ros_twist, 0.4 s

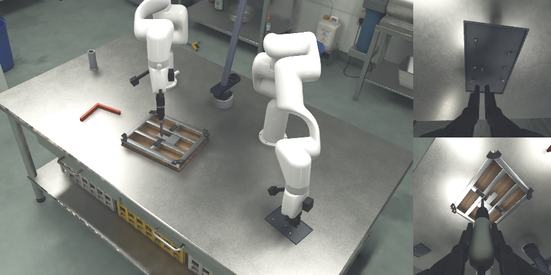R 430 7 1025, 1 1 -100, -67 -75 -1, 31. L 444 653 825, 1 14 -99, -100 5 0, 8. Camera 1370 961 1989, -60 -46 -66, -63 78 3

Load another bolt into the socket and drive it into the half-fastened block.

right_twist: {linear: {x: 0.000, y: 0.000, z: 0.000}, angular: {x: 0.00, y: 0.00, z: 0.00}}
right_gripper: {position: 0.000}
left_twist: {linear: {x: 0.002, y: 0.037, z: -0.008}, angular: {x: 0.10, y: 0.00, z: 0.00}}
left_gripper: {position: 0.009}
